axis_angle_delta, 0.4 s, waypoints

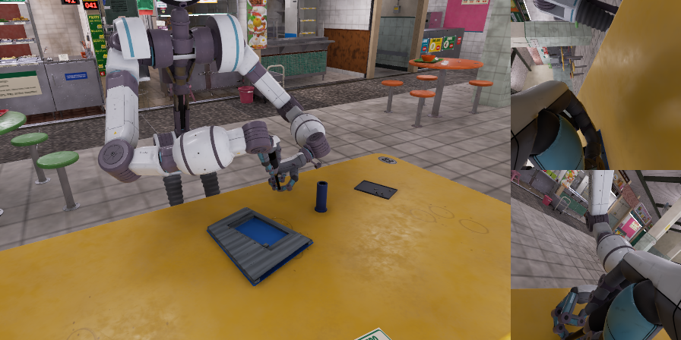R 481 189 933, -17 30 -94, -67 66 33, 24, tips 20 31 152, 34 72 154, 9 77 154. L 459 229 808, 59 -59 -55, 71 71 0, 0, tips 25 -50 133, 28 -66 135, 9 -55 81. Base. Camera 1529 -368 1458, -83 38 -42, 43 90 -3

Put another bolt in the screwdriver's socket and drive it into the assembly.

right position: -0.1 -0.1 0.1; rotation: -0.29 -0.95 -0.12 0.2; gripper: 0.9; thumb: 0.4 3.0 -0.9; index: -0.4 -1.5 -0.6; middle: -0.1 -1.7 -0.8
left position: 0.0 0.0 0.0; thumb: 0.0 -0.2 -0.2; index: 0.1 0.2 -0.2; middle: 0.0 0.0 -0.1
base: 0.0 0.0 0.0
